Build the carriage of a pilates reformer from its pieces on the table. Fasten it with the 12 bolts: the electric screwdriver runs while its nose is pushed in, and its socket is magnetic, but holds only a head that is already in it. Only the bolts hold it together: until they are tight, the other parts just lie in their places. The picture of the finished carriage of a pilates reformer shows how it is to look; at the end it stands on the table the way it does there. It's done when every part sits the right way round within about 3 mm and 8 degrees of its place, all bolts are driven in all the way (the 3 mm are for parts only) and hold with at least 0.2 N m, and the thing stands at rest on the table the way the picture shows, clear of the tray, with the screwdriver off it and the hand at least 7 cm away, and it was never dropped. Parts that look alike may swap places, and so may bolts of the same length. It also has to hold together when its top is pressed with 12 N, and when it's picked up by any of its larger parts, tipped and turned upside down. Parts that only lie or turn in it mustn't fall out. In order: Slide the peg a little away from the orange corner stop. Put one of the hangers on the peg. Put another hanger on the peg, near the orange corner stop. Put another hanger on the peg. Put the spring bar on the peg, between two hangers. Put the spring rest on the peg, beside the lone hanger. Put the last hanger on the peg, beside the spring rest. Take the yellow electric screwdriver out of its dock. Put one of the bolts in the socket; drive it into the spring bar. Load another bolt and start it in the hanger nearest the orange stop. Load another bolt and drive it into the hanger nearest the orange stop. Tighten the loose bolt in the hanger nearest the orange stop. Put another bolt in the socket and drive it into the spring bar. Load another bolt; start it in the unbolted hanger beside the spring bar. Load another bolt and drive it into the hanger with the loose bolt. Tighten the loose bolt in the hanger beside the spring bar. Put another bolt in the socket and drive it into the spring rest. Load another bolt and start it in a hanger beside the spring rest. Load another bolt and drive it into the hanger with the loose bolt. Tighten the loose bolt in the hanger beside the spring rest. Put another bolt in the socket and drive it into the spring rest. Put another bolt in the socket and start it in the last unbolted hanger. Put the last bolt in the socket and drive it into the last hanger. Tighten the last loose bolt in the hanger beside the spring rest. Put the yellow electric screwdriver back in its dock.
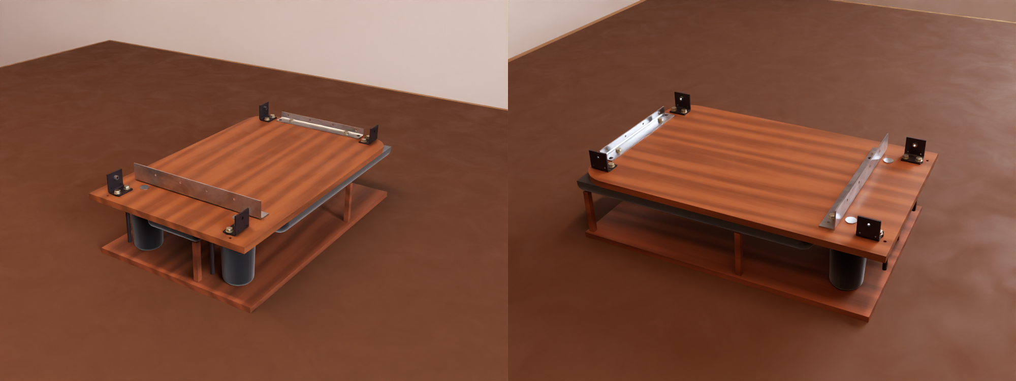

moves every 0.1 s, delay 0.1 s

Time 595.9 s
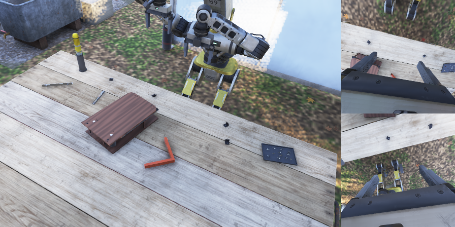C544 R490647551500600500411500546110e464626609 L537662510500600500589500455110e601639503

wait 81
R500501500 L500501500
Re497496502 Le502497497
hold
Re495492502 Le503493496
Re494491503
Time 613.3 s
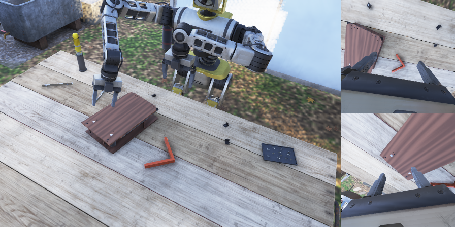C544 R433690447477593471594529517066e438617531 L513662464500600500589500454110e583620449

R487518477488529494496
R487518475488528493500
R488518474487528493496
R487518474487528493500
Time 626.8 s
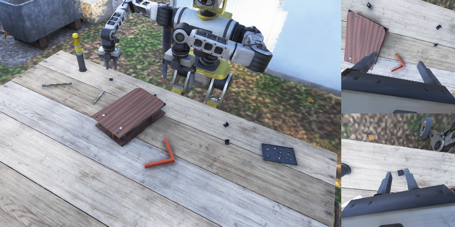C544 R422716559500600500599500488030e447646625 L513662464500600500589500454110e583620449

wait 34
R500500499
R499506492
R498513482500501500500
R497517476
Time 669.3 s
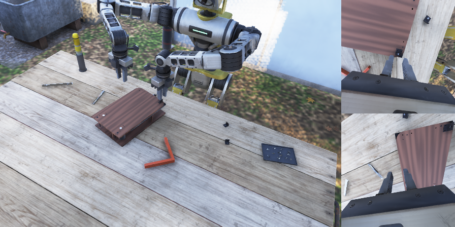C544 R448687498499600499579500439029e424627566 L498701485500600500564500577025e561625456

hold
hold
hold
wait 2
B495500500
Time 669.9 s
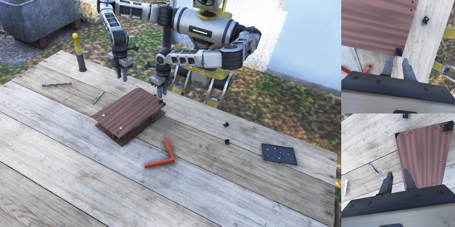C544 R448687498499600499579500439029e424627566 L497700485500600500564500577025e561625456

B482500500
L501499501 B467500499
R501498502 B458500499
B459500500
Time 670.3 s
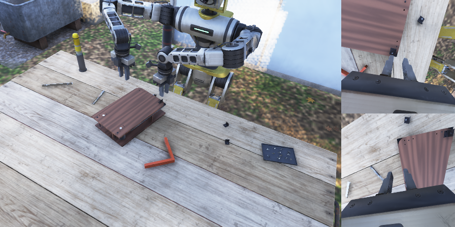C544 R453688507499600499579500439029e429627577 L502700493500600500564500577025e566625467

B470500500
B487500500
L499501498500500500500
hold
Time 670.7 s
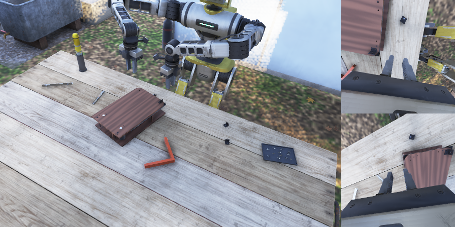C544 R458687516499600499579500439029e433627584 L507700503500600500564500577025e570624474

hold
hold
hold
hold
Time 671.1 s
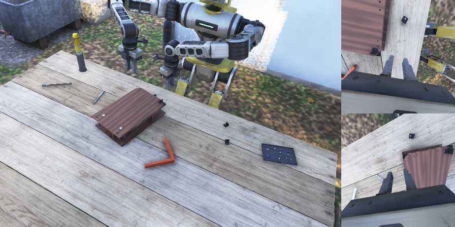C544 R457687515499600499579500439029e433627584 L507700502500600500564500577025e570624473

hold
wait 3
B500500498
R498500504500501500500 L498500502500501500500 B500500487
R494500512500503500500 L492500506500503500500 B500500469
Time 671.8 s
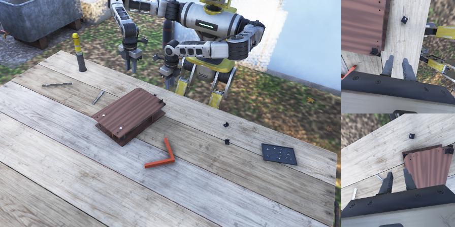C544 R456687518499600499578500438029e433627586 L505700503500600500566500576025e568625473

R489500521500506500500 L486500512500505500500 B500500452
R488500525500507500500 L485500515500507500500 B500500443
R492500521500505500500 L488500513500506500500 B500500441
R498500511 L494499507 B500500446
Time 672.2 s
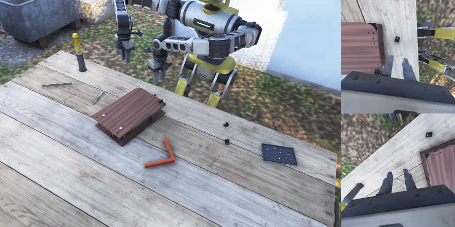C544 R446687542499600499563500422029e436629609 L491700517500600500580500560025e552626477

R501500499 L500500499500500500500 B500500458
R503500487500497500500 L506500491500497500500 B500500476
R504500477500494500500 L510500485500494501500
R505500474501494500500 L511500483500494501500
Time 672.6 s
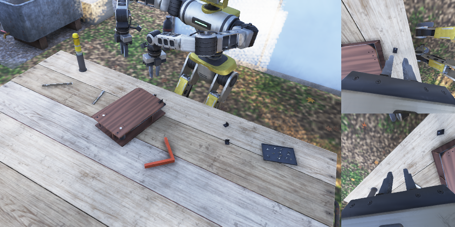C544 R444687551499600499557500418029e441629623 L487700523500600500584500554025e540625478

R505500479501495500500 L510500487500495500500
R503500489 L506500493
hold
R500500499499500500500
